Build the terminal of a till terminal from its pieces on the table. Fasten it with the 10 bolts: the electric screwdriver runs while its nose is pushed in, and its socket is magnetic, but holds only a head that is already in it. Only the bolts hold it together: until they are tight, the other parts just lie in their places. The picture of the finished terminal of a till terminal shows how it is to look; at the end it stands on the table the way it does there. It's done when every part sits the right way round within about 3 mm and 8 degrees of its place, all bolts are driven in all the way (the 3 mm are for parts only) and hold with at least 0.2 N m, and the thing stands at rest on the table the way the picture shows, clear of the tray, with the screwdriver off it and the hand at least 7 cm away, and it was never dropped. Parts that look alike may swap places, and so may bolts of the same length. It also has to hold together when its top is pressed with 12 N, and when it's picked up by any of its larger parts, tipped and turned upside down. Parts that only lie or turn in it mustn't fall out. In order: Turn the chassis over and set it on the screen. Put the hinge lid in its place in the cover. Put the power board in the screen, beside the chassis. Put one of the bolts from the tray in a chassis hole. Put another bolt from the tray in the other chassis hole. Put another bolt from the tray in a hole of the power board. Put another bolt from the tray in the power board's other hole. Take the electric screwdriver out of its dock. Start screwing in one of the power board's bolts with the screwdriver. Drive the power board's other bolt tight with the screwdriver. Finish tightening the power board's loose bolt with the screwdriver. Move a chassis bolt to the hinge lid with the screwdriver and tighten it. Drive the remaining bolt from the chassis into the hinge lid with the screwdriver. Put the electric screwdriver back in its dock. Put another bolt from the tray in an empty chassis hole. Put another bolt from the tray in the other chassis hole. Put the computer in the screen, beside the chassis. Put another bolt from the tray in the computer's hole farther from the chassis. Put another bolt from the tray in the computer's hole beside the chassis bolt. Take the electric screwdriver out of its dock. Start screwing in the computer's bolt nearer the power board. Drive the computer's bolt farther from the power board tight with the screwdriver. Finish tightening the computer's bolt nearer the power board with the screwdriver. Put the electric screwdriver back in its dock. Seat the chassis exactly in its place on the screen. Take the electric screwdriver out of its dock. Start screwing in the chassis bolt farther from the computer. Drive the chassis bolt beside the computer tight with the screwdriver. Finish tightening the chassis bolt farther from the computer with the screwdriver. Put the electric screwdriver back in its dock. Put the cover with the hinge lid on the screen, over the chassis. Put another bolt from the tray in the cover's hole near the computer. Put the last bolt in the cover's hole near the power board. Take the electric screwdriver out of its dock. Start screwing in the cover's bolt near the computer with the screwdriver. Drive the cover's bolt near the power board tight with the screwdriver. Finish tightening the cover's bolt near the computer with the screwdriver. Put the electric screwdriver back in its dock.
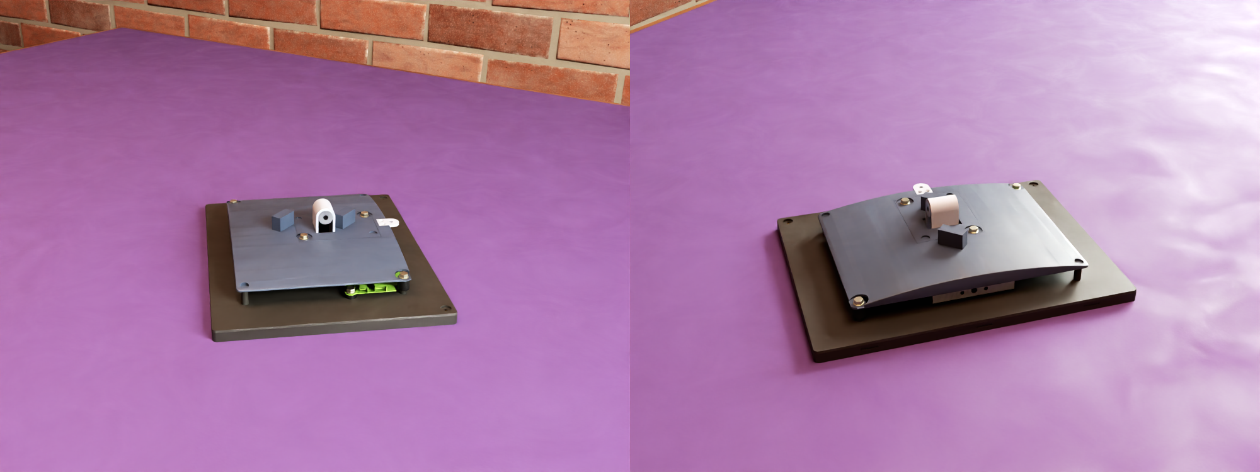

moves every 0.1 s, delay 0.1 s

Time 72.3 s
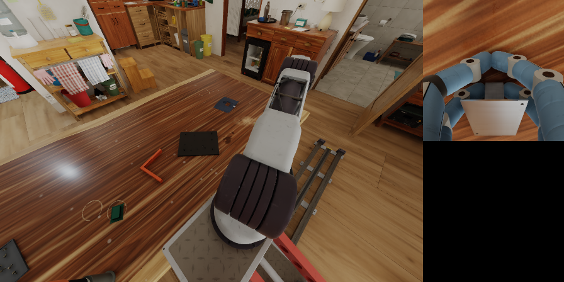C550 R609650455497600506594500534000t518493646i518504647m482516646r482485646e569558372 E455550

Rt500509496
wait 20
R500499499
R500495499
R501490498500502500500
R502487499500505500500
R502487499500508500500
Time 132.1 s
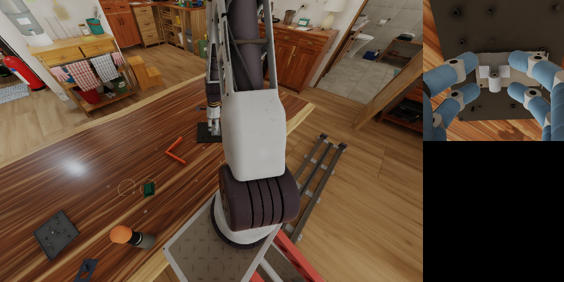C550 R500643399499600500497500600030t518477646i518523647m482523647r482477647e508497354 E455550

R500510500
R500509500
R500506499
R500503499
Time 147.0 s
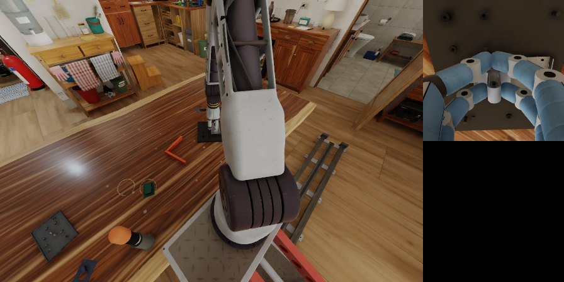C550 R500644400499600501496499600000t518493646i518504646m482513646r482488646e507499355 E455550

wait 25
Ri500485492
Rt500506497i500490495m500488495r500513495
Rt500496499i500503498m500497498r500503498
Rt500488501i500514501m500505500r500494500
Rt500488501i500515501m500506500r500492500
Rm500507500r500492500
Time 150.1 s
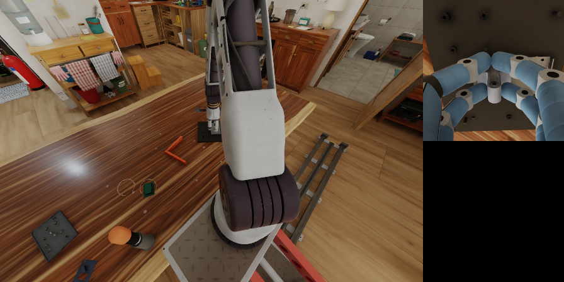C550 R500644400499600501496499600009t518486646i518511646m482516646r482485646e507499355 E455550

Rm500504500r500496500
Rm500501500
Ri500501500
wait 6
R500499500
R500496500
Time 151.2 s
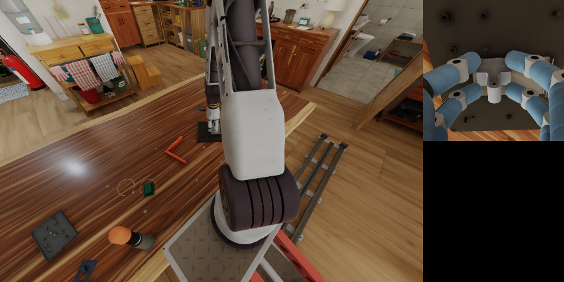C550 R500644400499600501496499600024t518480647i518520646m482520646r482479646e507498355 E455550

R501493499
R501492499e502492498
R500490500
R500489500e502491500
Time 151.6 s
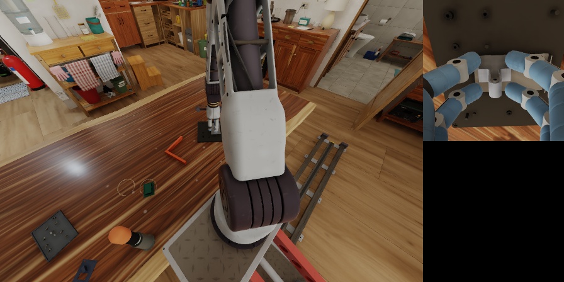C550 R500643400499600501496499600024t518480647i518520646m482520646r482479646e508497354 E455550

R499492501
R501490500
R499495501
R500494500e501495500
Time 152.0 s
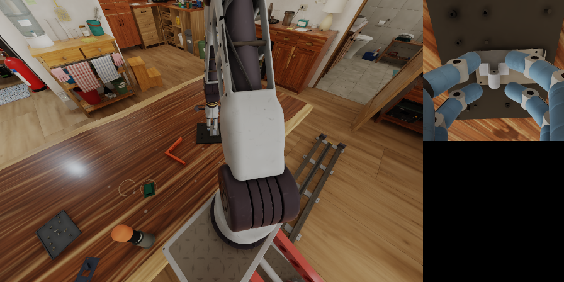C550 R499643401499600501496499600024t518480647i518520646m482520646r482479646e507498354 E455550

hold
hold
hold
hold
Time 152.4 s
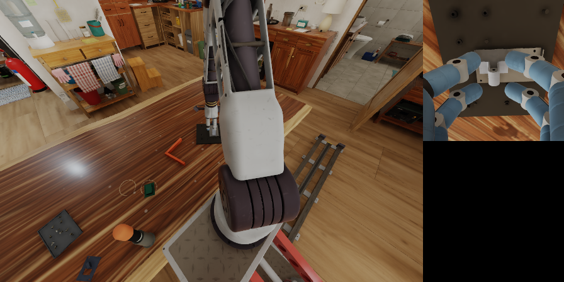C550 R498644402499600501496499600024t518480647i518520646m482520646r482479646e506499356 E455550

hold
hold
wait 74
E511500
E535500
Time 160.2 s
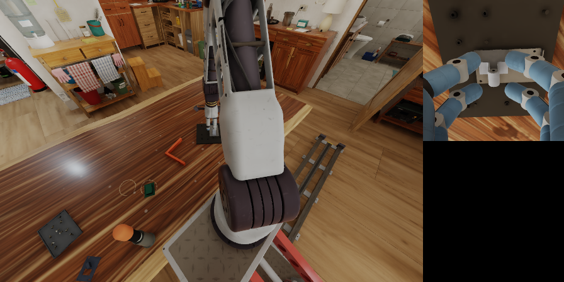C550 R498644402499600501496499600024t518480647i518520646m482520646r482479646e506499356 E455550

E567500
E601500
E628500
E647500
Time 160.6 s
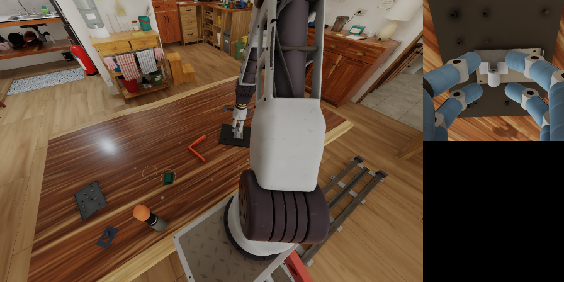C550 R557644392500600501531499595024t518480647i518520646m482520646r482479646e549499345 E476550

E654500
E650500
E635500
E610500
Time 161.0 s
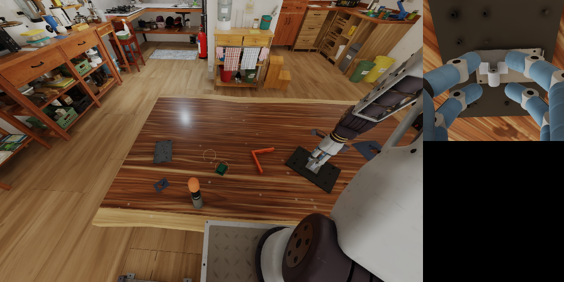C550 R639644326501600501581499558024t518480647i518520646m482520646r482479646e604499293 E512550

E576500
hold
hold
hold
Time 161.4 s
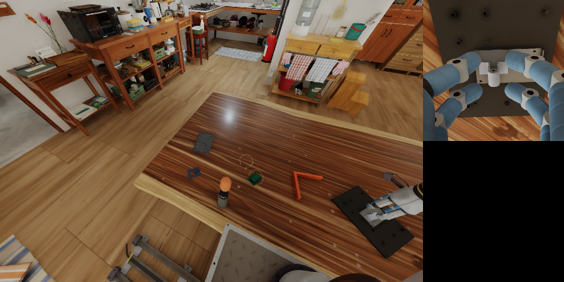C550 R658644288501600501593499536024t518480647i518520646m482520646r482479646e616499265 E526550

hold
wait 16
R497500502t500503500i500497500m500498500r500502500
R492499505t500502499i500497499m500497499
R484499511500502500500t500510496i500486495m500486495r500513495
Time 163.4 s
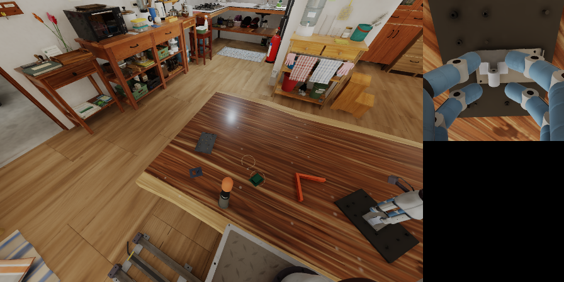C550 R657644287501600501594499535021t518482647i518519646m482519646r482480646e616499264 E527550

R473499518500503500500t500517493i500476489m500476490r500524490
R463500525500505501500t500517492i500475488m500476488r500525488
R456499530500506501500t500493504i500510505m500509505r500492505
R453499531500507501500
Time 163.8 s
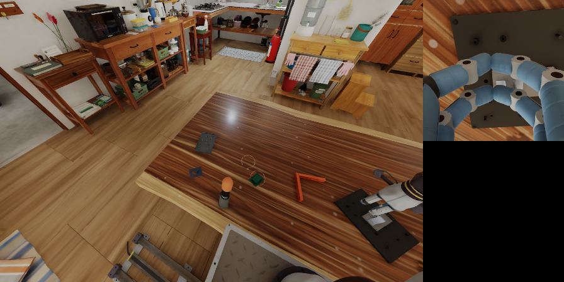C550 R648643293501600501595499531000t518493642i518504641m482505641r482494641e611497269 E527550

R452500529500508500500m500511505
R452501528500509501500
R451500530501509501500i500502500r500498500
R452500531501508501500
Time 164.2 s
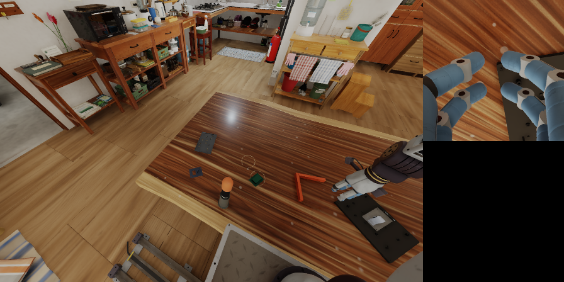C550 R625643307500600501598500518017t518484647i518516647m482516647r482484647e597494280 E527550

R453501530500508500500
R452502530500509501500
R449501530500509501500
R449501530500508501500
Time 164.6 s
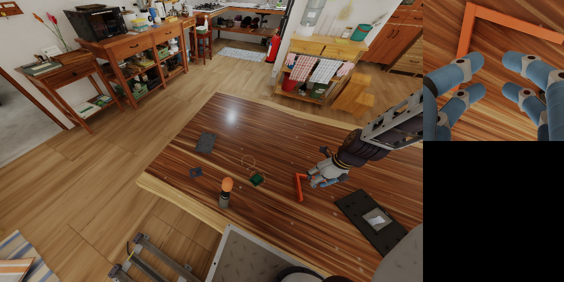C550 R605644320500600501600500506017t518484647i518517646m482517647r482483647e584494290 E527550

R450500529500508501500
R450500526500508501500
R448498521501509501500
R446498517501509500500
